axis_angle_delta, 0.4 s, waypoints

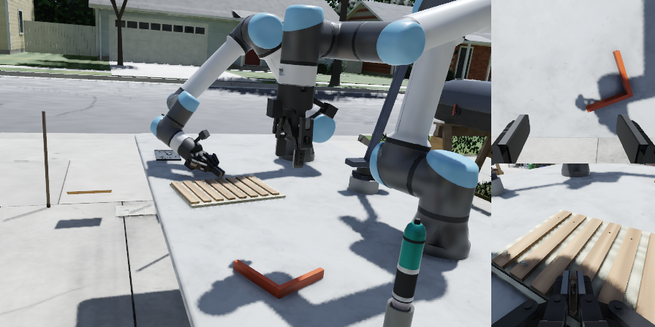R 495 -116 42, -60 70 -39, 76 64 -1, 6. L 480 399 231, 0 0 -100, -1 100 0, 85. Camera 846 1185 443, -31 -91 -26, -95 31 7

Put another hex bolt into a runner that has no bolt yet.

right position: 0.0 0.0 -0.2; rotation: 0.03 1.00 -0.01 0.5; gripper: 2.0
left position: 0.0 0.0 0.0; gripper: 8.5
